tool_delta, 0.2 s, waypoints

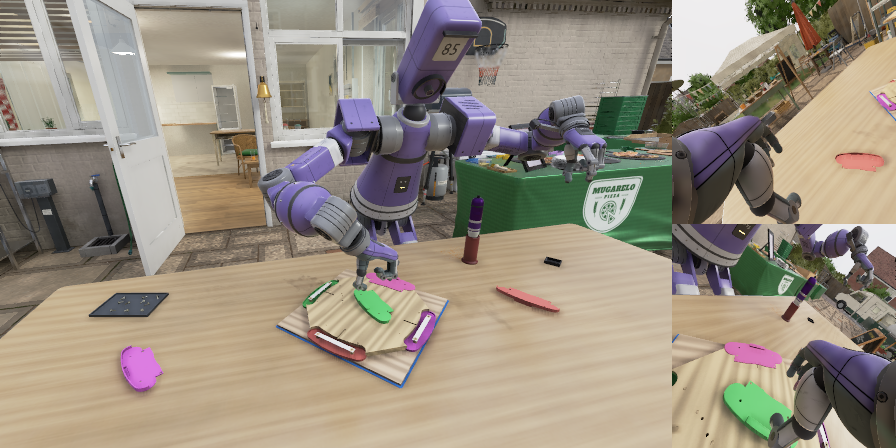R 84 389 614, 5 100 3, 88 -5 47, 37, tips 15 11 113, 15 83 114, 6 43 75, -10 40 66. L 611 192 767, -3 97 -25, 12 26 96, 41, tips 15 -8 118, 15 -86 119, 6 -43 74, -10 -40 66. Base. Camera 464, -1 36 93, 100 3 0

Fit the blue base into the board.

R500500502500500500501t500499500i500500501m501500499r500501500 L500500501500500500499t500500500i500500500m500499499r500500500 B500500500
